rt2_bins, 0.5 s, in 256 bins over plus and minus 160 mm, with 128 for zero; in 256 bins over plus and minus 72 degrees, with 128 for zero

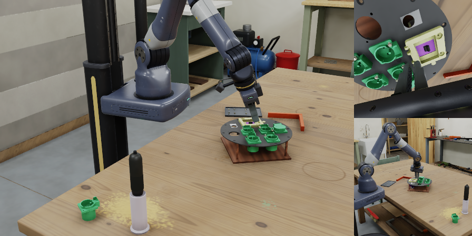R 513 -145 104, 24 22 -94, -43 90 10, 8. Base. Camera 808 -1482 652, -37 85 -38, 92 39 -2

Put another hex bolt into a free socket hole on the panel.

0 89 193 131 145 167 88 226 128 128 128
